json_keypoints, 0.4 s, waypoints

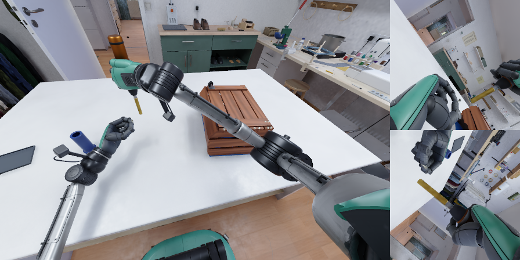R 617 67 1051, 99 -3 -12, 1 99 -15, 0, tips 34 64 102, 20 39 66, 6 37 66, -9 34 62, -22 32 59. L 548 102 897, 26 -95 20, -96 -26 0, 0, tips 18 -40 107, 19 -52 108, 6 -45 64, -10 -42 57, -22 -41 52. Base. Head -14 37. Camera 163 -20 1243, 65 -19 -74, -23 -97 4
{"right": {"points": [498.2, 70.7, 1066.0, 617.1, 56.9, 1052.7, 617.4, 76.7, 1049.8], "thumb": [34.4, 64.5, 102.2], "index": [20.0, 38.9, 66.1], "middle": [5.7, 37.5, 66.1], "ring": [-9.3, 33.9, 61.9], "little": [-21.8, 32.2, 59.0]}, "left": {"points": [516.6, 215.3, 873.9, 537.9, 99.1, 897.3, 557.2, 104.4, 897.4], "thumb": [17.9, -39.6, 106.5], "index": [19.3, -51.5, 108.1], "middle": [6.5, -44.6, 64.4], "ring": [-9.7, -41.8, 57.4], "little": [-21.6, -41.2, 52.1]}, "base": [0.0, 0.0, 0.000], "head": [-0.240, 0.652]}

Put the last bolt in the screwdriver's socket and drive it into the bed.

{"right": {"points": [490.2, 104.7, 1059.1, 609.5, 95.2, 1045.3, 609.0, 115.0, 1042.4], "thumb": [34.1, 64.9, 102.2], "index": [20.9, 46.6, 56.6], "middle": [5.1, 47.5, 59.2], "ring": [-10.4, 43.9, 54.7], "little": [-22.3, 41.0, 47.0]}, "left": {"points": [516.0, 215.3, 873.9, 537.3, 99.1, 897.3, 556.6, 104.4, 897.3], "thumb": [18.1, -43.4, 104.6], "index": [19.9, -47.9, 105.9], "ring": [-9.8, -41.2, 58.0], "little": [-21.2, -41.0, 52.2]}}
